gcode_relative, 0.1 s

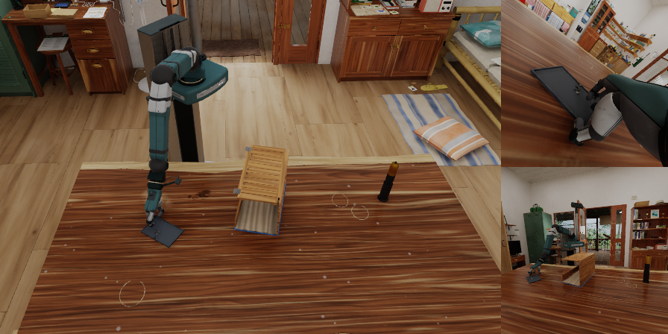R 398 -587 6, 18 -17 -97, 36 -90 22, 29, tips 17 17 107, 16 77 107, 7 43 74. Base. Camera 1321 -1146 1282, -44 57 -69, 79 62 1

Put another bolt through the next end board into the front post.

G91 G1 X-1.7 Y-11.0 Z0.6 A-0.1 B-0.2 C-0.6 S28.1
